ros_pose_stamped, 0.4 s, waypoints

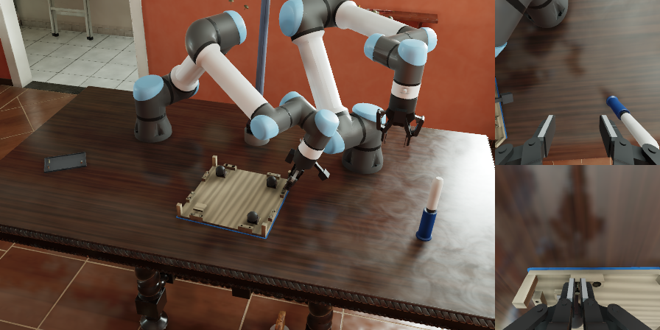R 327 193 51, -4 -37 -93, 100 -9 0, 6. L 329 504 276, 0 0 -100, 9 100 0, 56. Camera 1724 401 1075, -80 -20 -56, -25 97 1
right_pose: {position: {x: 0.3267, y: 0.1928, z: 0.0507}, orientation: {x: 0.726, y: 0.661, z: -0.140, w: 0.127}}
right_gripper: {position: 0.0061}
left_pose: {position: {x: 0.3293, y: 0.5036, z: 0.2763}, orientation: {x: -0.044, y: -0.999, z: 0.002, w: 0.002}}
left_gripper: {position: 0.0557}

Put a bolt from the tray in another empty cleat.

right_pose: {position: {x: 0.3270, y: 0.1945, z: 0.0497}, orientation: {x: 0.726, y: 0.661, z: -0.140, w: 0.127}}
right_gripper: {position: 0.0003}
left_pose: {position: {x: 0.3292, y: 0.5028, z: 0.2770}, orientation: {x: -0.044, y: -0.999, z: 0.003, w: 0.000}}
